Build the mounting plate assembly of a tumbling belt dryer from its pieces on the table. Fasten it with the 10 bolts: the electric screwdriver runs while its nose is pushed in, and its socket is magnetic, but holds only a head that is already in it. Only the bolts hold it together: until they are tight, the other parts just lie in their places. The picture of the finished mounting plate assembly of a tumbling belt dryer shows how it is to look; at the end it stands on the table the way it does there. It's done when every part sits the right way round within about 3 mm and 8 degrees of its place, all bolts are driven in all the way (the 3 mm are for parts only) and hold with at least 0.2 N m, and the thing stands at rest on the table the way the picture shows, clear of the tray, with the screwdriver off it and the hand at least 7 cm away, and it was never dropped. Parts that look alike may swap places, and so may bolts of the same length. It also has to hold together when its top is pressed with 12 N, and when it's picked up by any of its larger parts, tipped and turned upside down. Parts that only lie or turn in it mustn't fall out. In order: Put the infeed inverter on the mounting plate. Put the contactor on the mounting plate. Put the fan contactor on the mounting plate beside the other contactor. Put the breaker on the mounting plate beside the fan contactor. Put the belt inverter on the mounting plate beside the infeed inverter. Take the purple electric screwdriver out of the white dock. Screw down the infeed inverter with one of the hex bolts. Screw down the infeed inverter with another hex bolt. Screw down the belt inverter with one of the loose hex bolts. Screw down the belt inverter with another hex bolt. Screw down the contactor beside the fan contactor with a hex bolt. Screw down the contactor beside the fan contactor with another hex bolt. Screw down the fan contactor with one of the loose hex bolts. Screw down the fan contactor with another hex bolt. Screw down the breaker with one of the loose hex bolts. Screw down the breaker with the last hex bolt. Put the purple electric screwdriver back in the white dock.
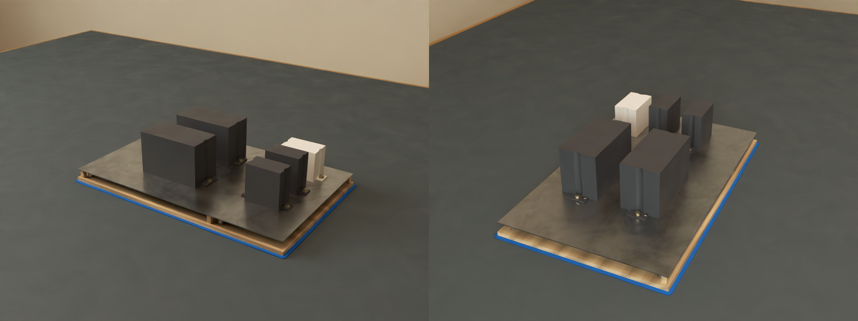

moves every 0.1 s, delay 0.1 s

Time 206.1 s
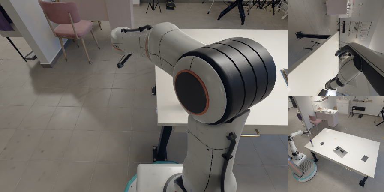C550 R532612416579561507492499600117t521497677i534636679m509636678r486557592l470556583e530535291 E500550

R554509498500513498500i500502500m500501500r500500502l501500501
R556508498500513499500t500496499i500502499m500502500
R555508497499513499500t500500499i500499499m500499500l500500501
R557509497500514498500t500505501i500501500m500497500r500500499l500500499
R556509498500513498500t500513501i500496501m500492500r500500496l500500497
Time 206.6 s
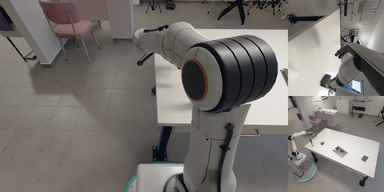C550 R562617414579560487517500599117t521498677i534637678m509636678r486557594l470556585e534536297 E500550

R556509498500513498500t500521502i499491502m500489500l501500496
R555509498500513498500t500515501i499492501m500492500r500500496l501501496
R555510499500513499500t500491499i500501499m500504500r500500503l500500503
R554509499500513499500t500485498i501504498m500507500r500500503l500500503
R557509498500513498500
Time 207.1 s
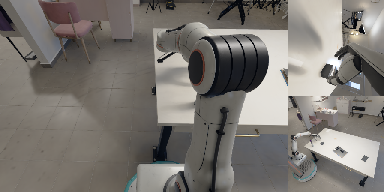C550 R588622413574559469539500592101t521508678i533631679m509630678r486557591l470556582e538539304 E500550

R556510498500512498500t500497499i500500499m500501500r500500502l500500501
R551511497500511499500i500499500r500500501
R544513497500509499500
R531516496500506499500
R520519494
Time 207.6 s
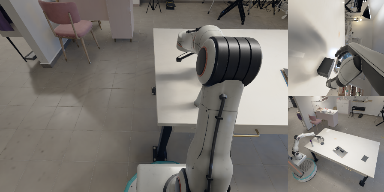C550 R614629410567558453557500582110t521501676i534632678m509633678r486557594l469556584e546546315 E500550

R510518495500500499500
R506517495
R504513496
R504510496
R503507498
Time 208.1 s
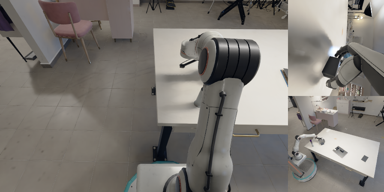C550 R619638408566558452558500581110t521501676i534632678m509633678r486557594l469556584e549548318 E500550

R501504499
R500501499
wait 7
Rt500504500i500497500m500497500
R499499500t500505500i500495500m500495500
R498499501500501499500t500506500i500494500m500495500
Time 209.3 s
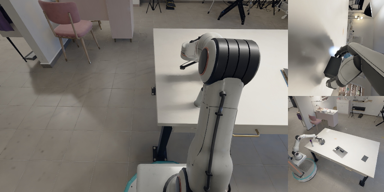C550 R620639408567558453558500581106t521503676i534630678m509631678r486557594l469556584e549549319 E500550

Rt500506500i500494500m500495500
Rt500505500i500494500m500495500
Rt500505500i500494500m500495500
Rt500505500i500494500m500495500
Rt500505500i500494500m500495500
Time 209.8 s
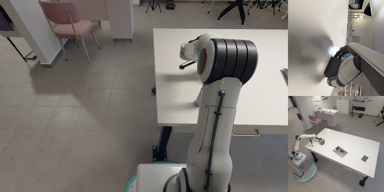C550 R619639408567557452559500581091t521510676i534622678m509624678r486557594l469556584e549549320 E500550

Rt500505500i500495500m500495500
Rt500499500i500499500m500495500
Rt500499500m500495500
Rt500502500m500499500
Rt500515500i499493500m500495499r500501498l501500498
Rt501527498i499487500m500489498r500500496l501501496
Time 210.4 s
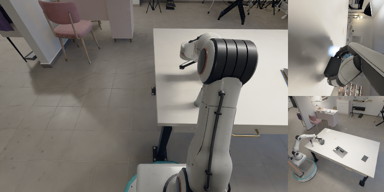C550 R619639408567557452559500581084t522513676i534618678m509617678r486557594l469556584e549549320 E500550

Rt502535495i499483498m500484496r500500496
Ri499483498r500500496l501501496
Rt502535495i499482498m499483497r500500496l501501497
Rm499484497r500501496l501501497
Rr500501496l500501497
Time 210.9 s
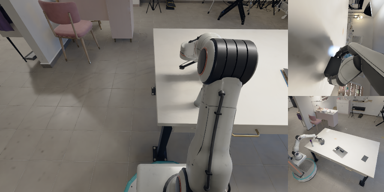C550 R619639408567557452559500581079t521515677i534616678m509616678r486557587l470557579e549549320 E500550

Rr500501496l500500497
Rr500501496l500501497
Rr500501496l500501497
Rl500501497
R500498499r499502498
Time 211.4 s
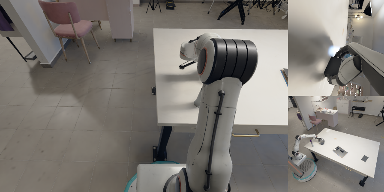C550 R619639408567557452559500581079t521515677i534616678m509616678r486559581l469559574e549549320 E500550

R500496499
R500492499r499502499
R500485500
R500478500502500502500
R501475498507500509500
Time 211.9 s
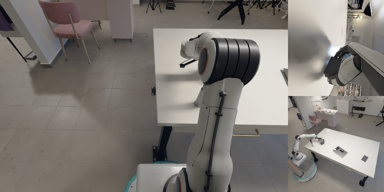C550 R619635408567557452559500581079t522515677i534616678m509616678r486561580l469559572e549548319 E500550

R504476496511500516500
R505482495514500520500
R505489495516500522500
R506492495517500522500
R506493495516500522500
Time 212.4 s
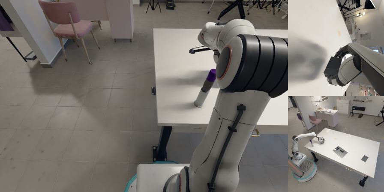C550 R620628407544584468559500581079t522515677i534616678m509616678r485561580l469559572e551540304 E500550

R506496495515500520500
R506497496514501518500
R505499496513501517500
R504500496512501516500
R504501496511500515500
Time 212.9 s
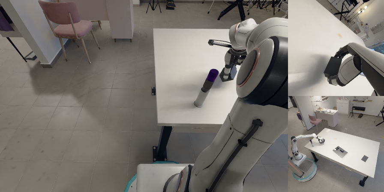C550 R621628407512599491559501581079t522515677i534616678m509616678r485561580l469559572e555536293 E500550

R505501496511500514500
R505502496510501513500
R504503496509501513500
R503504496509500512500
R504505496510500513500
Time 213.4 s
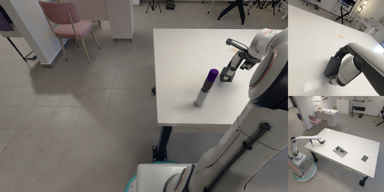C550 R622630406485598510559501581079t521516677i534616678m509616678r485561580l469559572e560535290 E500550

R504506495510501514500
R504508495510501514500
R504510496511501516500
R505511496512500516500
R504512497509500512500
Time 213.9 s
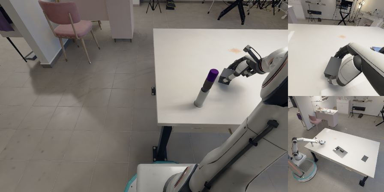C550 R623634405462589526559501581079t521516677i534616678m509616678r485561580l469559572e565537290 E500550

R502512498506501508500t503534495
R499509499503501504500
R499506498
hold
hold
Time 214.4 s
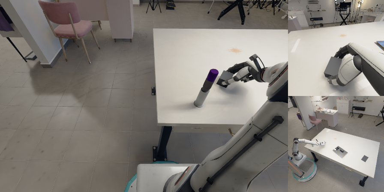C550 R623639405454583533559501581079t521516677i534616678m509616678r485561580l469559572e570539292 E500550

hold
hold
Rt504534495
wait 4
R500499499
R500500499
hold
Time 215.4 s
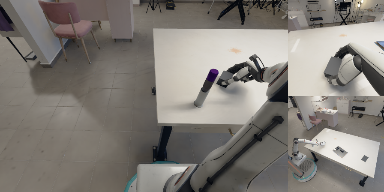C550 R623639405454583533559501581079t522515677i534616678m509616678r485561580l469559572e571539292 E500550

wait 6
R499500500t502528496i499486498m499488498
Rt501511500i500495500m500495500
Rt500499500i500501500m500501500
Rt500499500i500501500m500501500
Rt500499500i500502500m500502500
Rt500499500i500502500m500502500
Rt500496500i500505500m500505500r500499501l500499501
R500499499t500490500i500510500m500511500r500499502l500498505
Rt500489500i500511500m500512500r500497509
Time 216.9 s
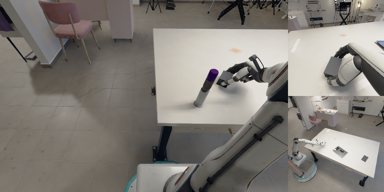C550 R623639405454583533559501581093t522509677i534623678m509623678r486560581l469558574e571539292 E500550

Rt500493500r500500507l501498508
Rr500499504l501500505
Rr500500503l500500504
Rr500500503l501500502
Rr500500503l501500502
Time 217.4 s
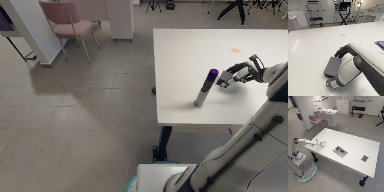C550 R623639405454583533559501581108t522501677i534631678m509631678r486558589l469557581e571539292 E500550

Rr500500503l501500502
Rl500499502
Rr500499502
Rr500499502
Rl501500500
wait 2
R500496499
R501492498
R502485498
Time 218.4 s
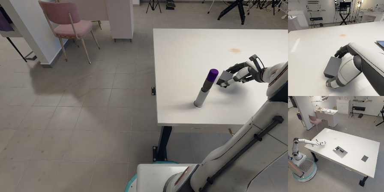C550 R623638405454583533559501581108t522501677i534631678m509631678r486557594l470556584e570539292 E500550

R502480498499500499500
R501475498496499495500
R499476498493499491500
R496483501490500486500
R493493503488500483500
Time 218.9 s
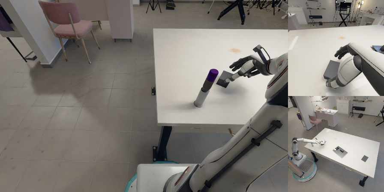C550 R625629404460587528559501581108t522501677i534631678m509631678r486557594l470556584e566537289 E500550

R492497505488499484500
R493497505490499485500
R494498505490500486500
R493499504490500487500
R493499504491499487500
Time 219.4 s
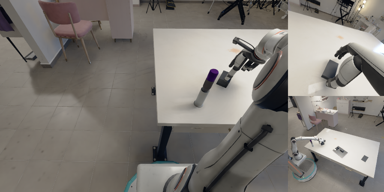C550 R623627405486599509559501580108t522501677i534631678m509631678r486557594l470556584e559535289 E500550

R493499504491499487500
R493499504490499486500
R493499504490500486500
R492500504489500485500
R492501505488499484500
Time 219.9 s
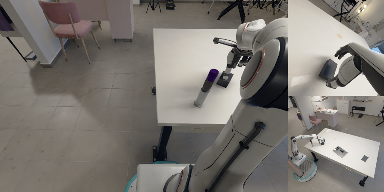C550 R621627407510599492559500581108t522501677i534631678m509631678r486557594l470556584e555535292 E500550

R492502505487499482500
R491502505486500481500i500501500
R490503506484500479500
R490503506484500478500
R490505505483499478500
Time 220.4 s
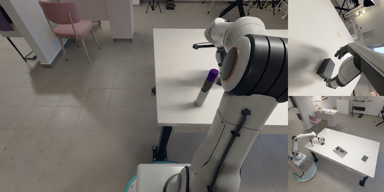C550 R619627409542586470559500581108t522501677i534631678m509631678r486557594l470556584e552539303 E500550

R492508503484499479500
R498517500487500484500
R503523496491500490500
R505523494495500495500
R505518494
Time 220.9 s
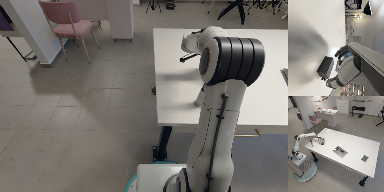C550 R618632409565559453559500581108t522501677i534631678m509631678r486557594l470556584e548547317 E500550

R505513495
R504510496500500500500
R502507497
R501504498
hold
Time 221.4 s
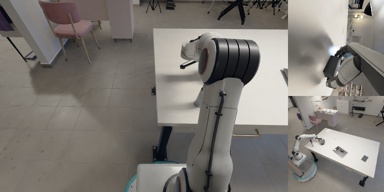C550 R620639407566557452559500581108t522501677i534631678m509631678r486557594l470556584e549549319 E500550

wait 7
Rt500502500i500497500m500497500
Rt500504500i500495500m500495500
Ri500495500
Rt499504500i500495500m500495500
Rt499504500i500495500m500495500
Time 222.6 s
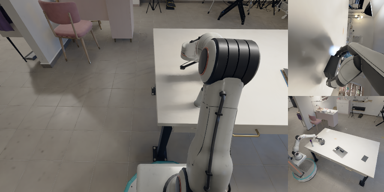C550 R620639407566557452559500581100t522505677i534627678m509627678r486557594l470556584e549549319 E500550

Rt500504500i500495500m500495500
Rt500504500i500495500m500495500
Rt500504500i500495500m500495500
Rt500504500i500495500m500495500
Rt500504500i500495500m500495500
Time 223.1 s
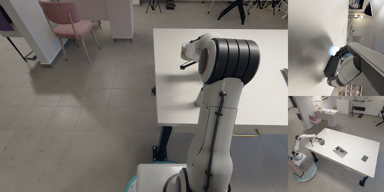C550 R620639407566557452559500581088t521510677i534619678m509620678r486557594l470556584e549549319 E500550

Rt500504500i499500500m499500500
Rt500499500i500501500m500501500
Rt501511500i499494500m500494499r500500498l500500499
Rt501523498i499487499m500487498r500500496l500500496
Rt502534496i499482499m500483497r500500496l501500496
Rr500500496l501501496
Rt502534495i499482498m499482496r500500496l501501496
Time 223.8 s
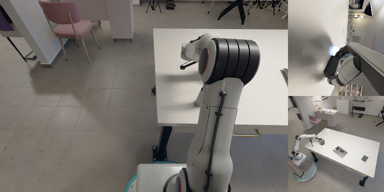C550 R620639407566558452559500581080t521515677i533616678m509616678r486557590l470556581e549549319 E500550

Rr500501496
Rr500501496l500501497
Rr500501496l500501497
Rr500501496l500501497
Rr500501496l500501497
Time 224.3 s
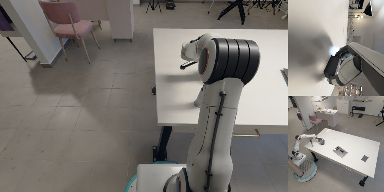C550 R620639407566558452559500581079t521515677i534616678m509616678r486558583l470558575e549549319 E500550

hold
Rr499502498l500501498
Rl500501499
Rr499502499
R500495499r500502499
R500489499
R500480500
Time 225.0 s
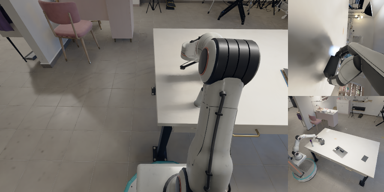C550 R620639407566558452559500581079t522515677i534616678m509616678r486560580l469559572e549549319 E500550

R500472500
R500473500t501534495
R500479499
R500489499m500483497
hold
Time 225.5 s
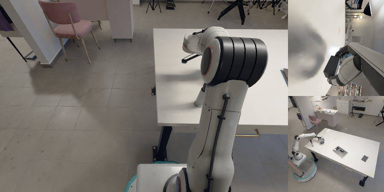C550 R620628407566558452559500581079t522515677i534616678m509616678r486561580l469559572e549546315 E500550

R500499500
hold
hold
hold
B500493500
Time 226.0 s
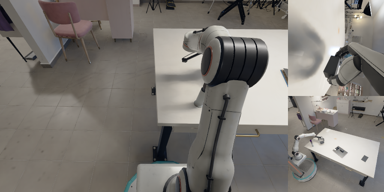C550 R620627407566558452559500581079t522515677i534616678m509616678r486561580l469559572e549546315 E500550

B499478500
B499463500
B499455500
R501499499 B499456500
B499464500
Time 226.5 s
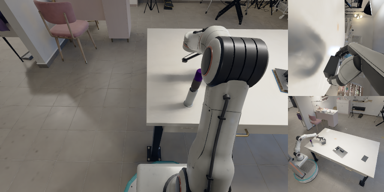C551 R620622404567558453558500581079t522515677i534616678m509616678r486561580l469559572e550541311 E500550

B500480500
hold
hold
hold
hold
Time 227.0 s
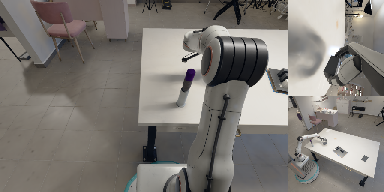C551 R613631401566558452559500581079t522515677i534616678m509616678r486561580l469559572e542550308 E500550

hold
hold
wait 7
R504496498502501500500
R509493497504502501500
R519489495507504503500
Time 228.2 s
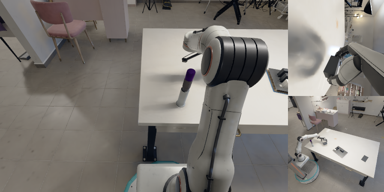C551 R615628401566559452560498580079t522515677i534616678m509616678r486561580l469559572e542547308 E500550

R528486494510507504500
R540482491515509505500
R547480489518511505500
R552480486520512506500
R552481486520512506500
